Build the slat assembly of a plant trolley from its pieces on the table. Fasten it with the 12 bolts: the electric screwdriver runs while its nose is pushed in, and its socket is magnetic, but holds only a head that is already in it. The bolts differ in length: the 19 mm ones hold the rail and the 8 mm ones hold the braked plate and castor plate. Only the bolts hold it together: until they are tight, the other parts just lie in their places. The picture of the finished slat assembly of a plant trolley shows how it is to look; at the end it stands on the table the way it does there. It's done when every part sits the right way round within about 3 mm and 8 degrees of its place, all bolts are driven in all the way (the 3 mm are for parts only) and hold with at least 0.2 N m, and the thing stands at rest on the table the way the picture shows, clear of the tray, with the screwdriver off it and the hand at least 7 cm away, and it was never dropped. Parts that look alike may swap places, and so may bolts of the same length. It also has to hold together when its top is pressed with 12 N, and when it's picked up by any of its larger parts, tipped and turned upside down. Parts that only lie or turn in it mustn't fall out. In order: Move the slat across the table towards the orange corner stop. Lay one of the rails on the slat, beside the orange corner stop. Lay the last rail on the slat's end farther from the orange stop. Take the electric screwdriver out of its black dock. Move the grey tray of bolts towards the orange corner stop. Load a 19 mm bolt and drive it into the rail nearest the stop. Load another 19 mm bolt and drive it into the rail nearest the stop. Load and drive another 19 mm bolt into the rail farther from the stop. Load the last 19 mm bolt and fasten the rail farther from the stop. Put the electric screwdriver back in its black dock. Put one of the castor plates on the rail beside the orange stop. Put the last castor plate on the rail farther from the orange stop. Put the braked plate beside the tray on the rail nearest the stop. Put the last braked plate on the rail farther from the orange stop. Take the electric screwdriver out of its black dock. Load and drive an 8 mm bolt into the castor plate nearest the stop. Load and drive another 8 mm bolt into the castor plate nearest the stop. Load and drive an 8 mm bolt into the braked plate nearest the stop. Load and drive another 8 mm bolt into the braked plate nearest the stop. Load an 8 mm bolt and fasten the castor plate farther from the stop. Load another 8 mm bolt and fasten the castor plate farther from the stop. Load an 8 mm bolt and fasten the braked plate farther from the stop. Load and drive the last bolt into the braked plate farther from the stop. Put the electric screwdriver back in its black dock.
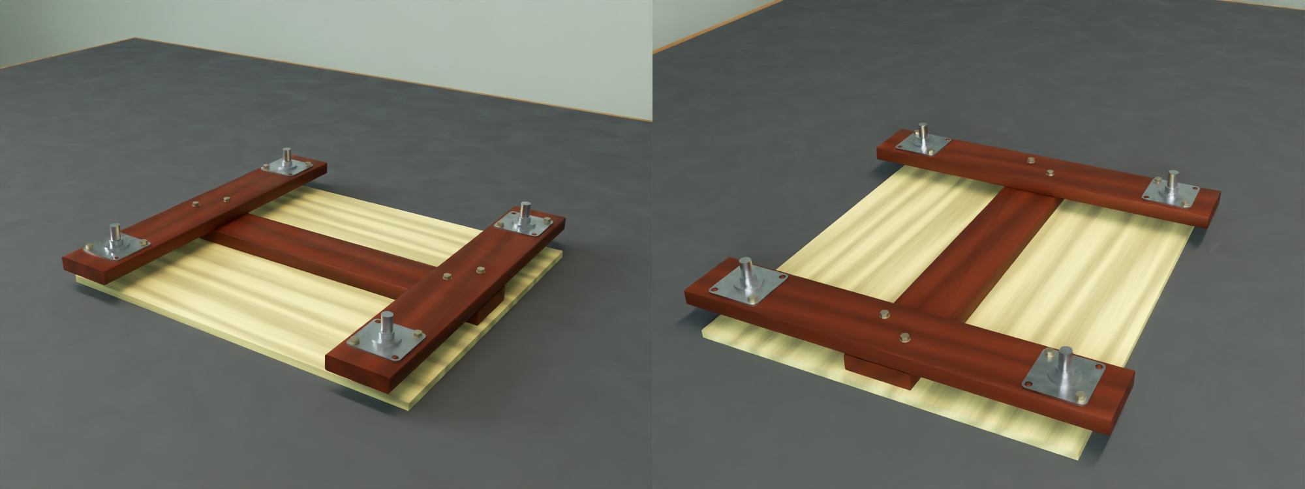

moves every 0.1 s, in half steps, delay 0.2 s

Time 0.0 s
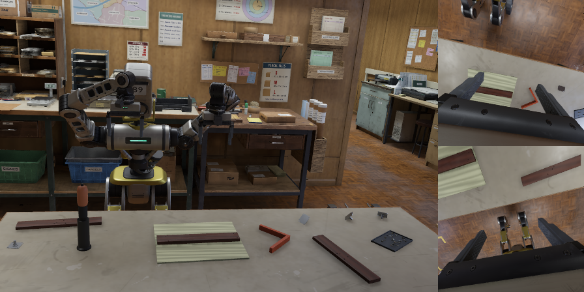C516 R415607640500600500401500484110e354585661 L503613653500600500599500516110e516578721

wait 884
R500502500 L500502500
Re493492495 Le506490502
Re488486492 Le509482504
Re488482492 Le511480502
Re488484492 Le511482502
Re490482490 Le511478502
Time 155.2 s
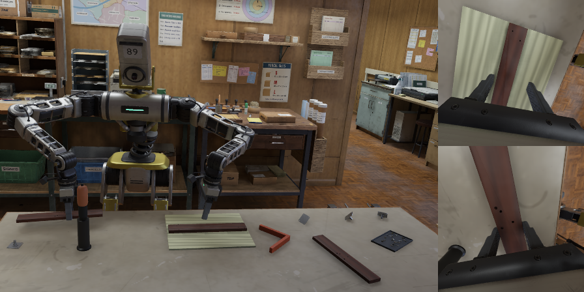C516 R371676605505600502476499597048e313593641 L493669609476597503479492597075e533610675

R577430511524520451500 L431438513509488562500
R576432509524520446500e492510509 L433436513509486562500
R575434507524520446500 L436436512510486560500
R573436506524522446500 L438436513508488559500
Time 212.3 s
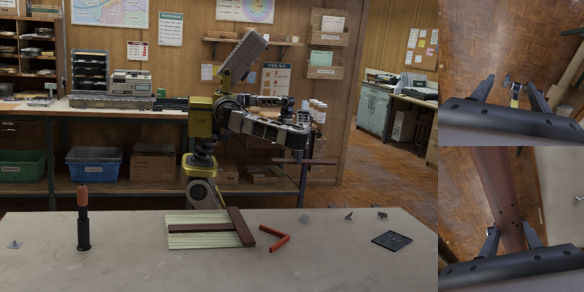C516 R597644706500600501510501400048e581597636 L595644804500600499520499402068e545600849

R501500503500498500500 L499500502 B428499523
B430499523
R500500500 B432499522
R501500496 L504500498 B436498521
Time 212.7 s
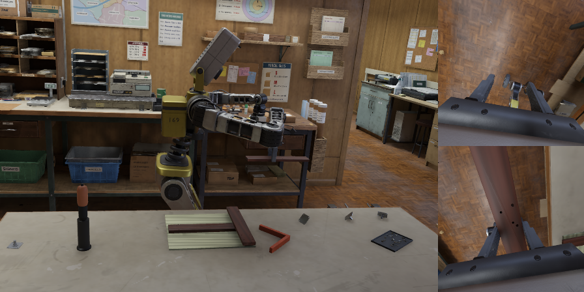C516 R567644710500600501518501402048e556597639 L558644807500600499527499404068e505600849

R499500494500502500500 L503500495 B440498520
R501500496 L503500495 B444499518
R502500497 L505502496500502500500 B449500516
R501500496500502500500 L505500496 B456500514
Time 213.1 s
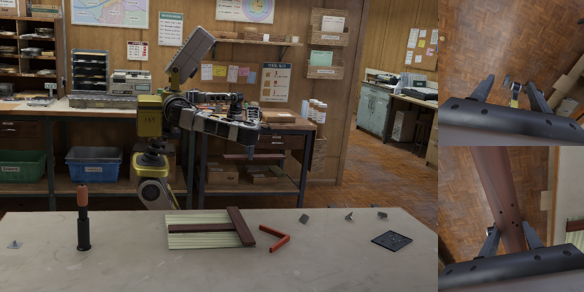C516 R541644711500600500523501403048e534597640 L527644808500600499533499406068e470600846

R500500493 L506500495500502500500 B463499513
R501500491500502500500 L507500493 B471499510
R501500491 L507502493500502500500 B478500507
R501500491500502500500 L509502494500502500500 B486500504
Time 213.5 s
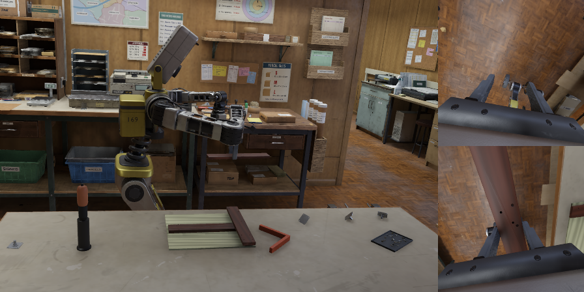C516 R524644710500600500526500403048e518597639 L506644806500600499536499407068e446600843

R500500493500502500500 L509502494500502500500
R501500491500504500500 L510500492500504500500 B499500497
R502502489 L514500490 B500500491
R499500484500504500500 L515500486500504500500 B499500484
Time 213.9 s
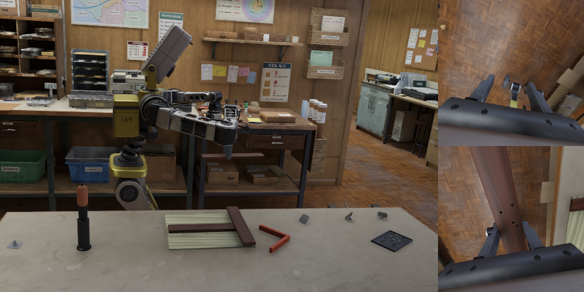C516 R519644708500600501525500403048e512597636 L502644804501600499535499406068e440600841

R497498479500506500500 L515498481500506500500 B499500476
R497500476500506500500 L519500479500508500500 B499500469
R497500476500506500500 L520500477500506500500 B499500462
R497500476500508500500 L517500478500506500500 B498500456
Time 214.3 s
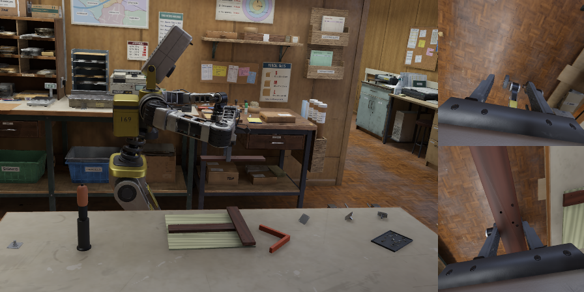C516 R518644699500600500516500401048e507597629 L510644796500600499526499403068e449601838

R494498477500508500500 L516498480500506500500 B498500450
R492498480500506500500 L515500479500506500500 B498500444
R494500481500504500500 L512500479501506498500 B499500438
R494500484500504500500 L511500481501506498500 B499501433
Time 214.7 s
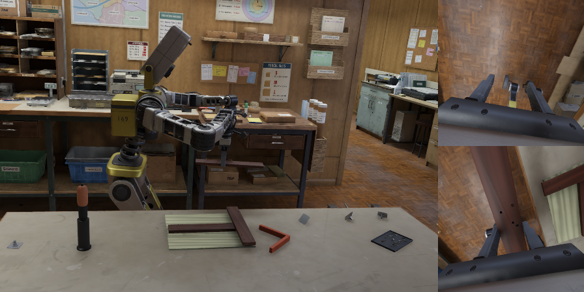C516 R512644680500600500497500400048e491597614 L523644778500600499508499400068e469602829

R493500486500506500500 L508500481500504500500 B498501429
R492498487 L507500483500504500500 B498500426
R492498487500504500500 L504500483500504500500 B498500423
R493500488 L504500483500504500500 B498500419
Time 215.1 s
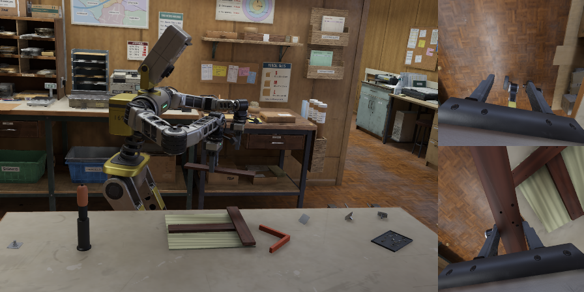C516 R501644658500600500473500404048e466597599 L534644750500600499484499401068e493602813

R493500493500502500500 L502500487 B498500417
R493500493500502500500 L501498488500502500500 B498500416
R495500494 L500500493 B497500415
R497500498500502500500 L501500496498502499500 B497500415
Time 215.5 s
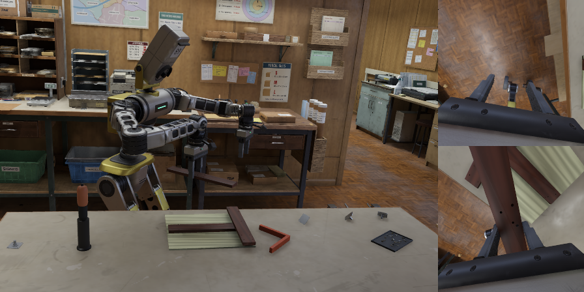C516 R482644638500600501449501414048e433596589 L539644717499600499458499409068e515602789

R497498501 B498500415
B498500416
R502500501 L501500503 B498500418
R503500502 L501500506500498500500 B498500421
